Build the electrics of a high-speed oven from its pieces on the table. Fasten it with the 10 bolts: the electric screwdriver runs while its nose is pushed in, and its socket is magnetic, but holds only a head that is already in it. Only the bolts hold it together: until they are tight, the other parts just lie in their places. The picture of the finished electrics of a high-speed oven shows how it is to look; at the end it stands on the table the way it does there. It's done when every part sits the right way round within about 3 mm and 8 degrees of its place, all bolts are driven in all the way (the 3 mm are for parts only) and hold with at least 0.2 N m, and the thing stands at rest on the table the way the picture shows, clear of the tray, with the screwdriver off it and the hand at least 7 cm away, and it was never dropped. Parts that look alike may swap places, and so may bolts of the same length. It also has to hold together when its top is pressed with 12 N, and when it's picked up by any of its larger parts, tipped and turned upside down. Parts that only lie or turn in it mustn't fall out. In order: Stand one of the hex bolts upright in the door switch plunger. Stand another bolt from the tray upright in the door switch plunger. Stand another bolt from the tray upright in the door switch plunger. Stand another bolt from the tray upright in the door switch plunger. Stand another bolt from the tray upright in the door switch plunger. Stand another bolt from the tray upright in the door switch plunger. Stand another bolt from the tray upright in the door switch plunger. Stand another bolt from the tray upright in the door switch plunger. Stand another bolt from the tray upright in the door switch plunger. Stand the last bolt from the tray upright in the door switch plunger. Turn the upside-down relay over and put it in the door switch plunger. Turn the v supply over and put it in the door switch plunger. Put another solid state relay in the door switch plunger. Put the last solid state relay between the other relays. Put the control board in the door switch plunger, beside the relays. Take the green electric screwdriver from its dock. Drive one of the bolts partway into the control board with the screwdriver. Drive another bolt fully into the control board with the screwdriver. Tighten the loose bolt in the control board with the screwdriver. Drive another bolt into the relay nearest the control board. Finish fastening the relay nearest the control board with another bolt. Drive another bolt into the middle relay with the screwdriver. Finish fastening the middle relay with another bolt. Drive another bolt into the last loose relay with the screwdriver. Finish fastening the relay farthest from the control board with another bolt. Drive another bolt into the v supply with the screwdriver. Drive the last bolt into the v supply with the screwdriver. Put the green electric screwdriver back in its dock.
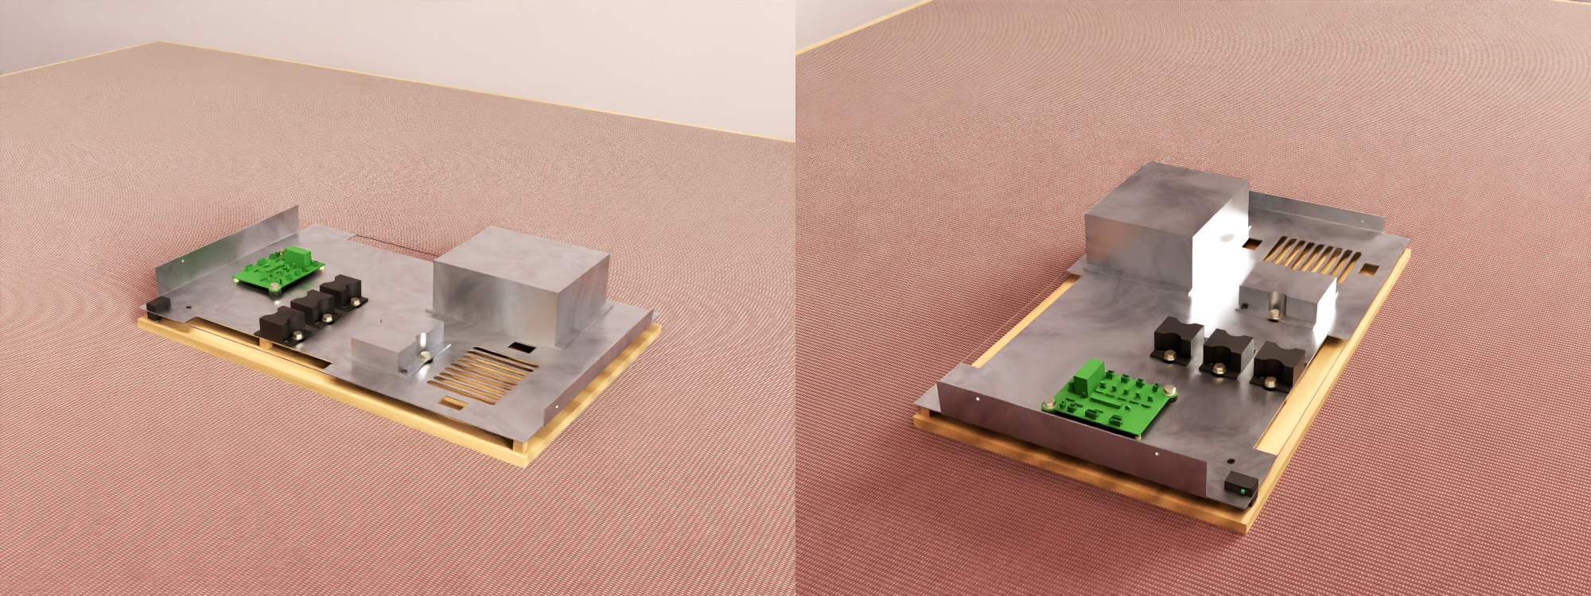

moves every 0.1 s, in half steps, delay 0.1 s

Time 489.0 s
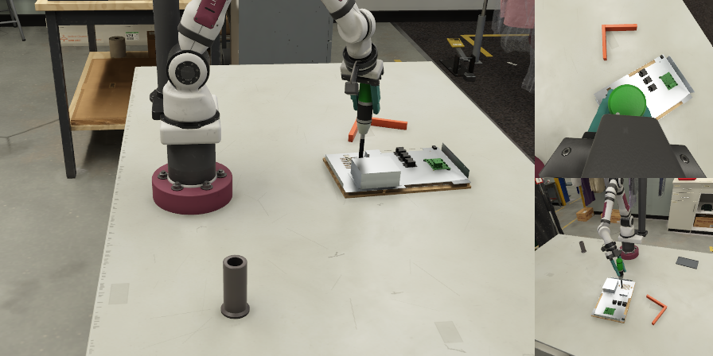C528 R557647611521586546591500458034

R498500501500482500500
R496500500500468500500
R493500499500462500500
R491500500500460500500
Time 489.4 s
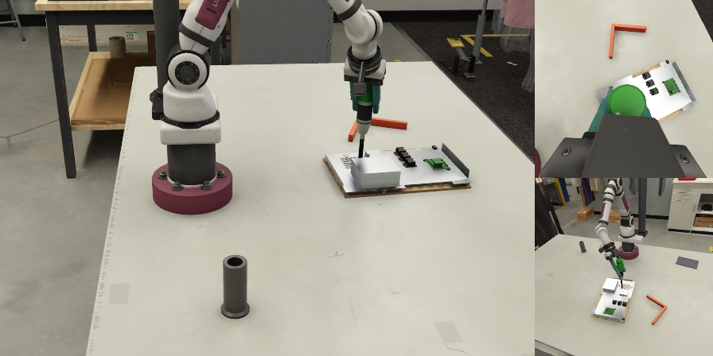C528 R556647611511586549597501476034

R494500501500460500500
R496500502500460500500
R496498500500462500500
R495498498499462498500
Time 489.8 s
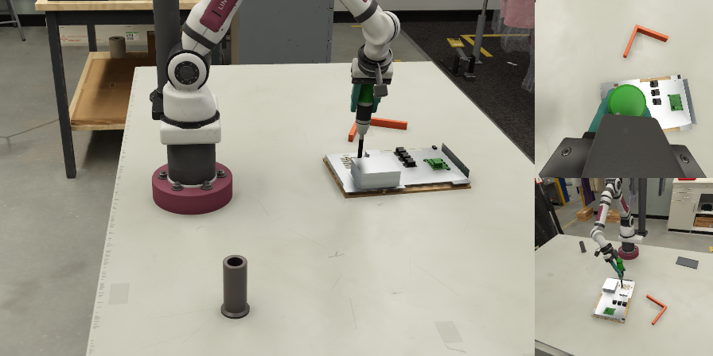C528 R555647611496587550600501506034

R496498497499462498500
R499498498500468500500
R502498499500496500500
R504498500500526500500
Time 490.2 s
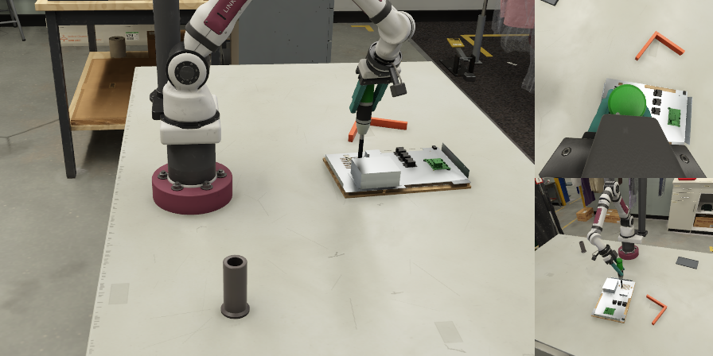C528 R554647611487586549597500525034

R504500500500538500500
R502500499500540500500
R504498500500540500500
R507498501498540501500
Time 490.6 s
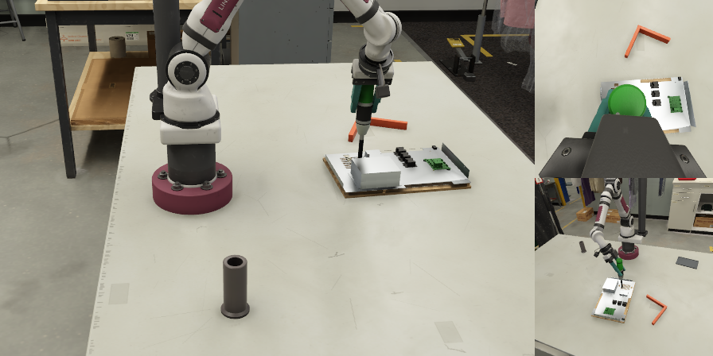C528 R555648611502586550600500495034

R504498500498538501500
R501498497500538500500
R503498496500538500500
R505498497500538500500
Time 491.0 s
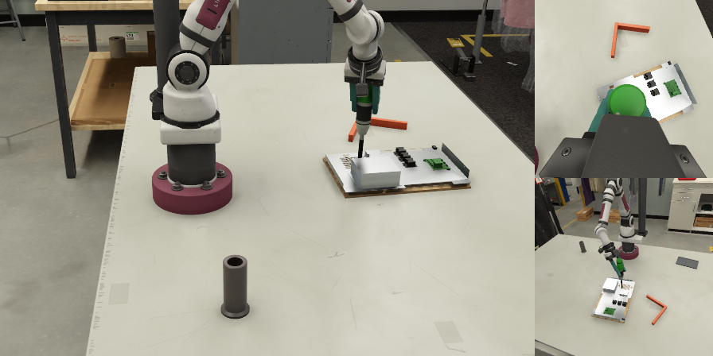C528 R556648611517587547594500466034

R505498497500538500500
R504500498500536500500
R502500499500520500500
hold
